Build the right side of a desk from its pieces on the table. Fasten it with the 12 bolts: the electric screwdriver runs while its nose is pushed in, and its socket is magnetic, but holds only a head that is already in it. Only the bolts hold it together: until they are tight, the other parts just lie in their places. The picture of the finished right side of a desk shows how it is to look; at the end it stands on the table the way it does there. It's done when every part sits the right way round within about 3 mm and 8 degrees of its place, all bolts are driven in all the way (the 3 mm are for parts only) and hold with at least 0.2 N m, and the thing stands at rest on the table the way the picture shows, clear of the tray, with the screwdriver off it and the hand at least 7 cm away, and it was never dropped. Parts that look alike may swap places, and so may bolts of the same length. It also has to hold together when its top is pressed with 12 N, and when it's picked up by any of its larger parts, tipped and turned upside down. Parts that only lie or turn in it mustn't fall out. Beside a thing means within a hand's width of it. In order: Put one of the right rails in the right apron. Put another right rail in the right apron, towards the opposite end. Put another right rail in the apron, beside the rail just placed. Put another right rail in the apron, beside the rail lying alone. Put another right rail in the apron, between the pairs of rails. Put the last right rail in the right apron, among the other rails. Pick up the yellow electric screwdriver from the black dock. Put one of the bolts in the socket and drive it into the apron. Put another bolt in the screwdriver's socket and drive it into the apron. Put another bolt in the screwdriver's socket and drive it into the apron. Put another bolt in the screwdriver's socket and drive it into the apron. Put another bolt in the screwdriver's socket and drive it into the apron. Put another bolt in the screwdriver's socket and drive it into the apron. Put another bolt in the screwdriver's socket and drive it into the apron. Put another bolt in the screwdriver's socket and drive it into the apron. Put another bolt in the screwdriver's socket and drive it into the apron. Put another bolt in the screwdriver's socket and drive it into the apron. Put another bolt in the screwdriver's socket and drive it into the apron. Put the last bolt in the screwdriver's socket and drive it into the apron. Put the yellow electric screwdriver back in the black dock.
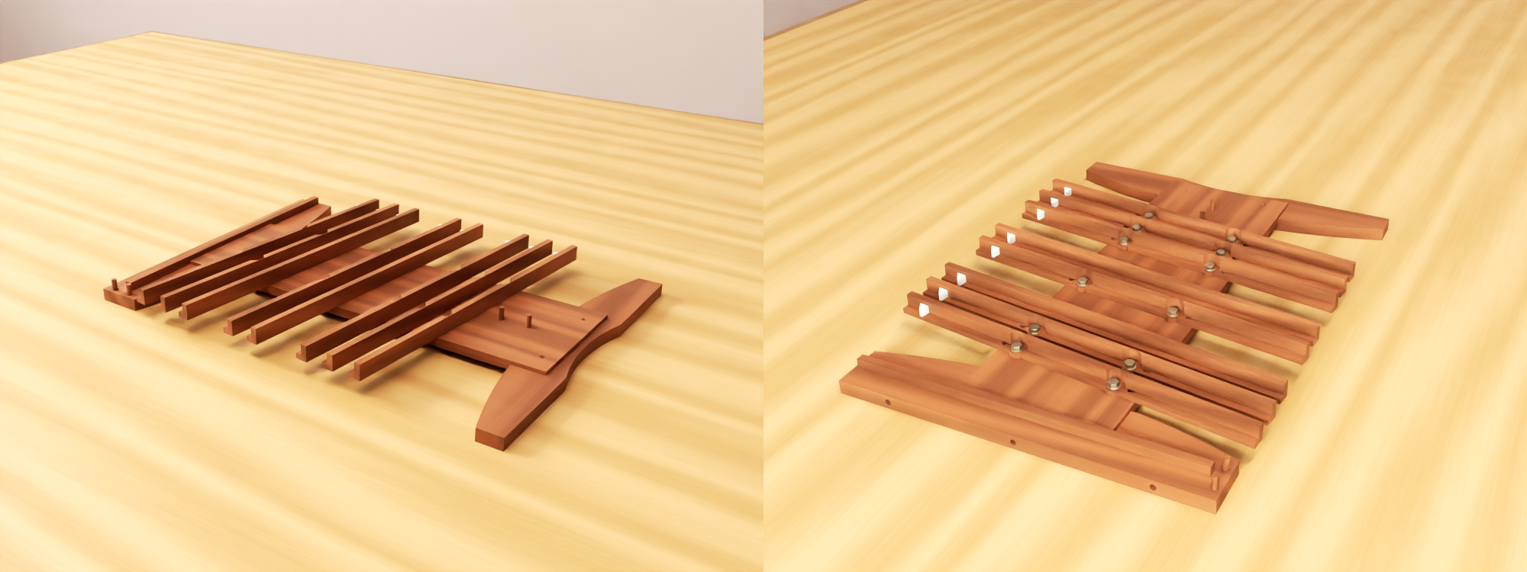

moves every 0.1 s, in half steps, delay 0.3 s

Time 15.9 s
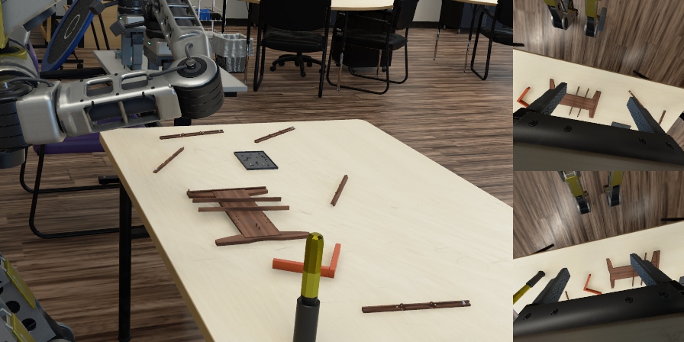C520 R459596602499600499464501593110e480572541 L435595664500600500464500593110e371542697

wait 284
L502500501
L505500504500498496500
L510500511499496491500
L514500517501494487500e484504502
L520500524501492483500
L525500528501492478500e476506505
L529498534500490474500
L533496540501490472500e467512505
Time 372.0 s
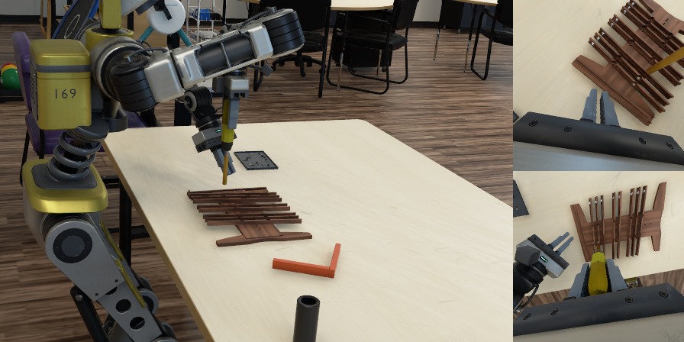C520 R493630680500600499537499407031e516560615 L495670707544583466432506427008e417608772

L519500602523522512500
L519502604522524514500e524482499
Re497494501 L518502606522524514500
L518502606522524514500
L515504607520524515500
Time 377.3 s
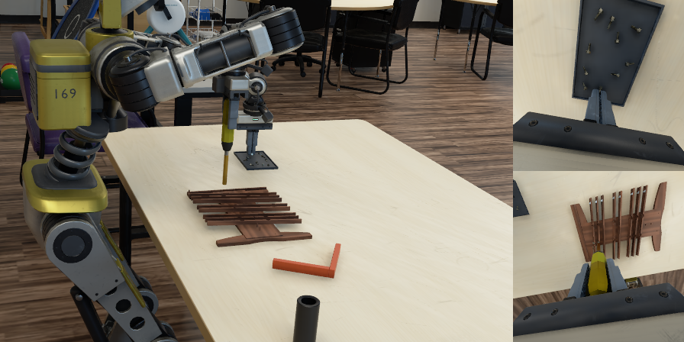C520 R493630680499600500537500407031e516559615 L508680779499600503404500473002e441602765

R567512527559500525500 L491472450487498494500
R569508527561500524500 L489476430479496493500
R559504521550500519500 L487484409472494490500
R543502512534500512500 L488488397466494488500
R523500508517502505500 L487490392462494488500
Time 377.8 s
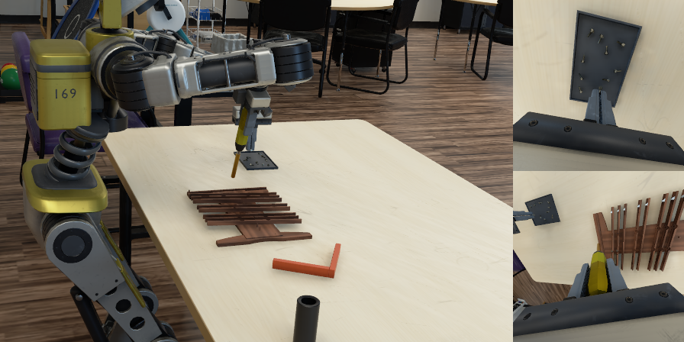C520 R504633686484592535534539414031e521573596 L507674772502600499404501473002e436600768

R507500503508502501500 L489490393462494488500
L487490392462494488500e472508505
L487490394464494489500
L489490404467496490500
L491492420471496492500
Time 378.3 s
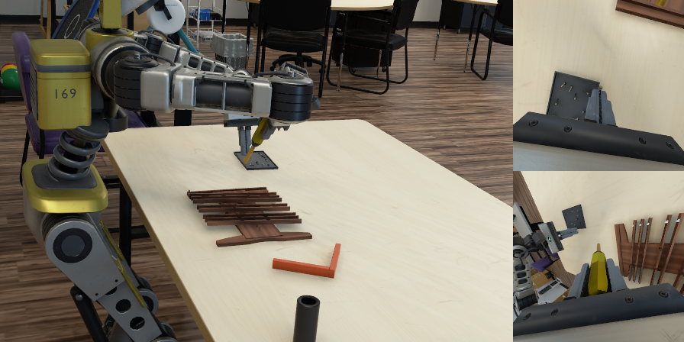C520 R514634689476577560528564429031e522586585 L504671745513594470406502467002e427602771

L493494445478498495500
L496496468488500497500
L497498486
L500498496498500499500
hold
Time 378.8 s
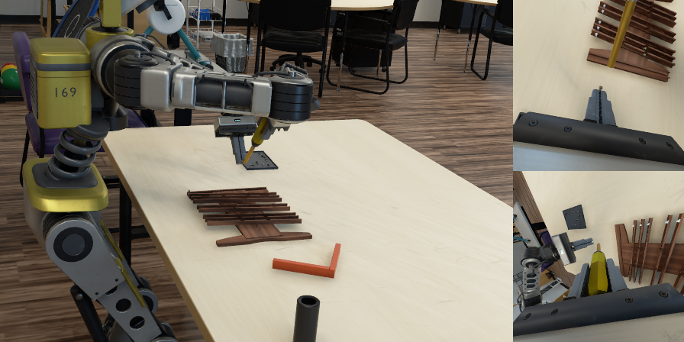C520 R514634689476577560528564429031e522585585 L501668722522581446407500463002e422605771

L499500502
R500498500
hold
hold
hold
